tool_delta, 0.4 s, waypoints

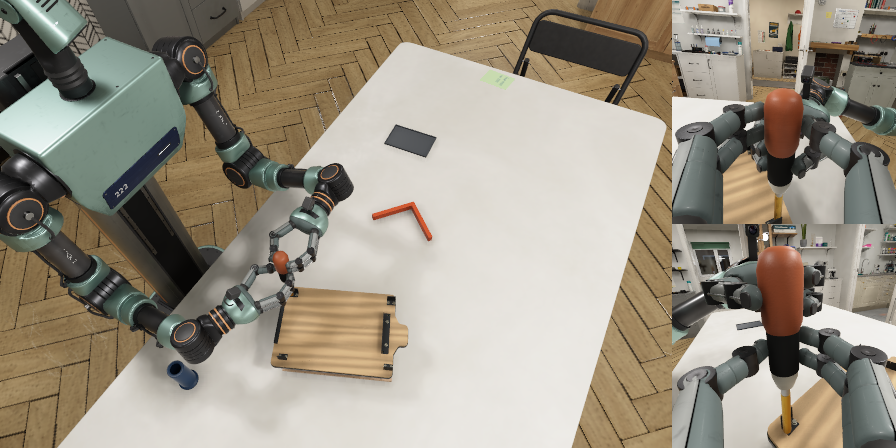R -164 880 459, 76 0 65, 65 0 -76, 22, tips 0 -20 144, 12 19 146, -12 19 146. L -159 833 468, -49 4 -87, -87 -1 49, 27, tips 0 21 145, 12 -23 146, -12 -23 146. Base. Camera 1088, -4 83 56, 100 5 0

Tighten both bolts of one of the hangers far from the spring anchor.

R493500500500500500485t500530485i500475489m500475489 L494500499500500500485t500468484i500526490m500528488 B500500500
